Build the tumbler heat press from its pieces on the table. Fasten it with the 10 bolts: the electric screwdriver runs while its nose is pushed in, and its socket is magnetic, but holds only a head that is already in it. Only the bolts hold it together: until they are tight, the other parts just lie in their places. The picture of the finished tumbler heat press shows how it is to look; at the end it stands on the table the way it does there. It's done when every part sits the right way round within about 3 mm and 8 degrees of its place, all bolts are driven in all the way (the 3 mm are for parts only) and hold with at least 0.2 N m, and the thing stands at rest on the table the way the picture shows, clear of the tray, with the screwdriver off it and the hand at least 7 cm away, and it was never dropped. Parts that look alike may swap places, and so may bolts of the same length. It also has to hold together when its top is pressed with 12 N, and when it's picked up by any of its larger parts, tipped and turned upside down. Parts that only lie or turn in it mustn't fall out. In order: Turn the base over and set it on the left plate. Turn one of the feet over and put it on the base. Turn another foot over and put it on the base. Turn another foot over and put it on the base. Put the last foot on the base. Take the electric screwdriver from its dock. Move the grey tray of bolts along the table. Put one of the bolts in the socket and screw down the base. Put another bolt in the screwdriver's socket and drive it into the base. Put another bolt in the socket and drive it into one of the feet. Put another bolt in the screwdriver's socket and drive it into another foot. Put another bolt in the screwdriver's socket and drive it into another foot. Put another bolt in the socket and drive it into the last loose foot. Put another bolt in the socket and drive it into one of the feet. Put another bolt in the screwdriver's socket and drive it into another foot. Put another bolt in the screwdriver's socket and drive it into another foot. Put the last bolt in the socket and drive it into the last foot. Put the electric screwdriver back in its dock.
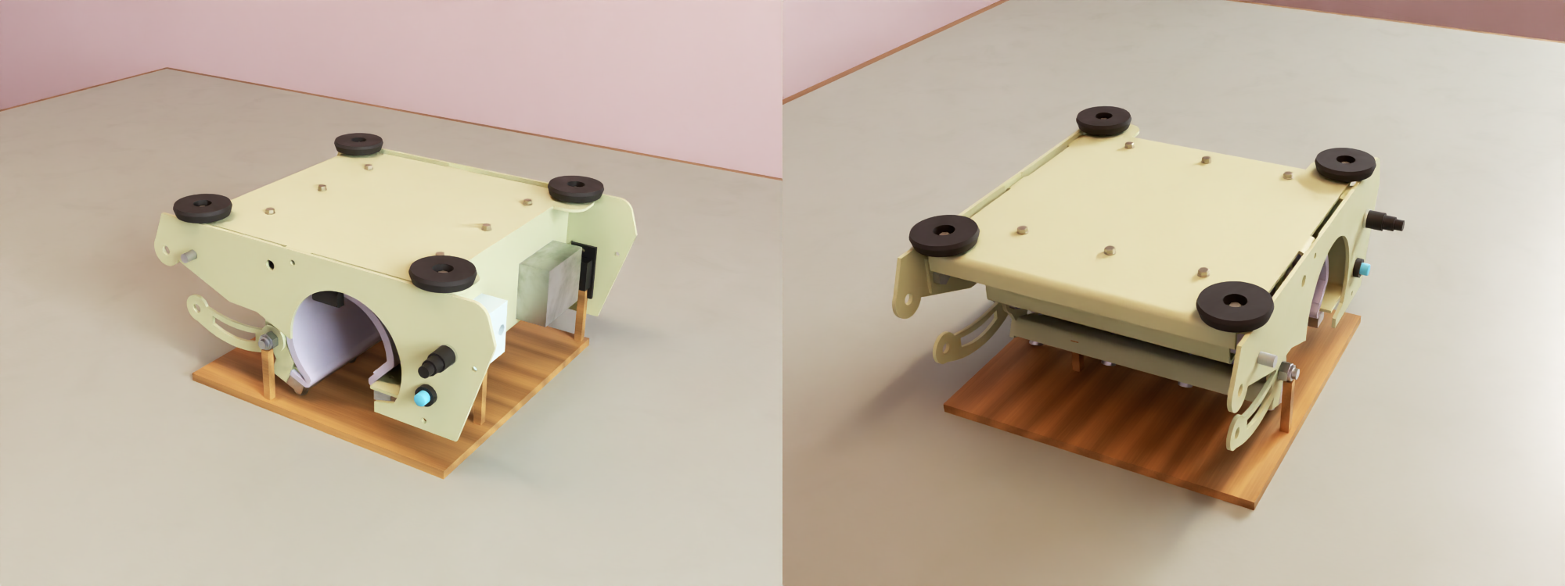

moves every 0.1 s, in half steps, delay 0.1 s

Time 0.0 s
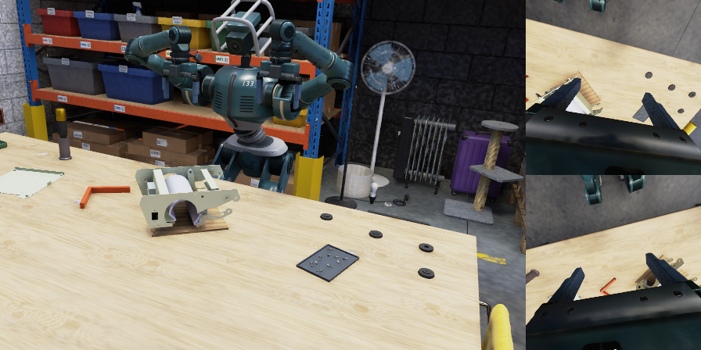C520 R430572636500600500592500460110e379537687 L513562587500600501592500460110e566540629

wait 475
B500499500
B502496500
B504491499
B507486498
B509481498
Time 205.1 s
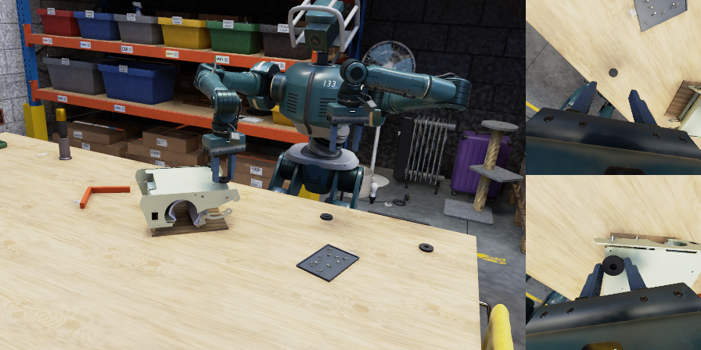C520 R477606538500600500420500440038e458548610 L561583550500600500403501475058e634541560

hold
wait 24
R504502497
R506504494
R507504490
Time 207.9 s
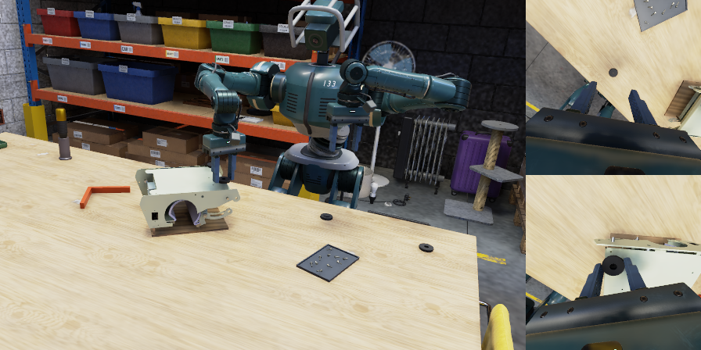C520 R478607537500600500420501440038e458548610 L561583550500600500403500475058e634541560

R507502490
R507502490
R505502491
R507504492
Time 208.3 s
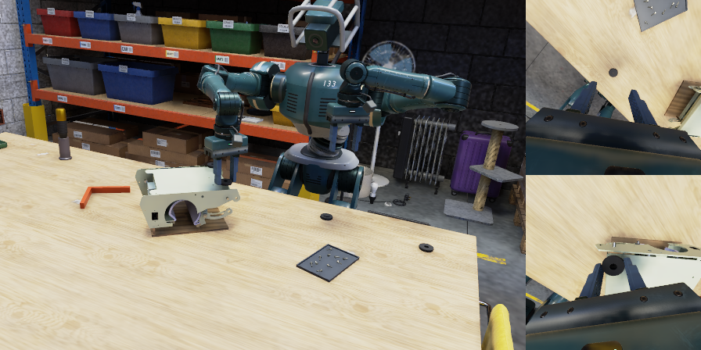C520 R479607535500600500420501440038e461549608 L561583550500600500403500475058e634541560

R507504492
R504506493
R502508496
R501508498
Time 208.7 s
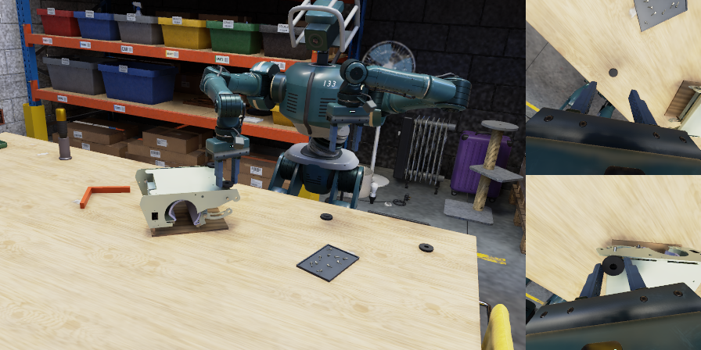C520 R480608534500600500420501440038e463549607 L561583550500600500403500475058e634541560

R500508500
R500506500
R500506500
R500500500
hold
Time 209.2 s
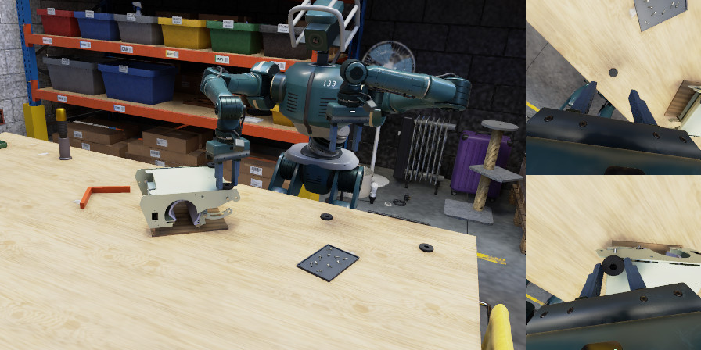C520 R481609534500600500420500440038e463550607 L561583550500600500403500475058e634541560

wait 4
R500500500500500500520
hold
hold
hold
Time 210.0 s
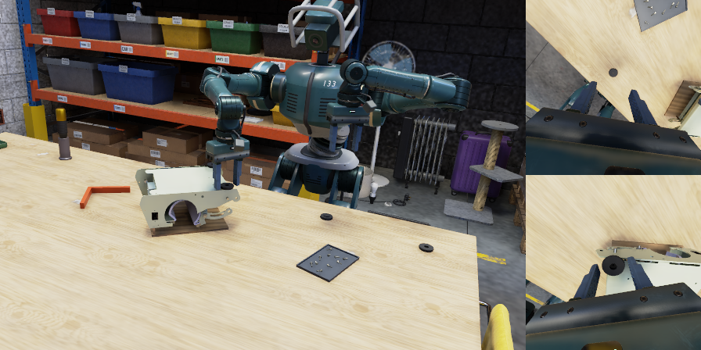C520 R481609534500600500420500440058e463550607 L561583550500600500403500475058e634541560

R500498500
R500492500
R500484500
R500478500
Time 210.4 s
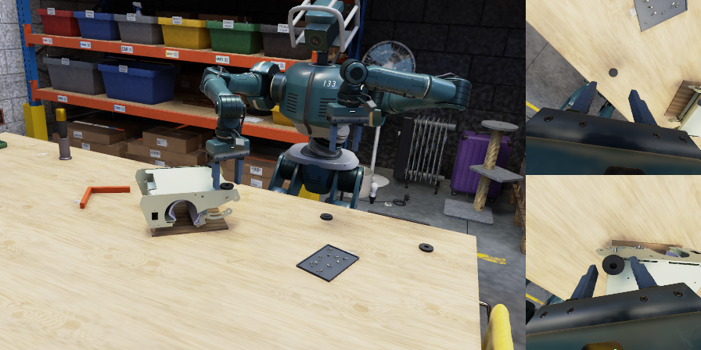C520 R481608534500600500420500440058e463549607 L561583550500600500403500475058e634541560

R502474501
R502472501
R500474500
R500486500
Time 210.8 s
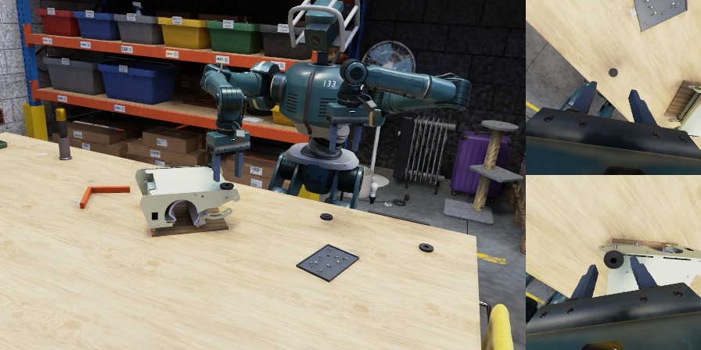C520 R481602534500600500420500440058e464547607 L561583550500600500403500475058e634541560

R500496500
hold
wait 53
R499498506500498500500 L499506502500504500500
R498494517500492500500 L498518504500510500500
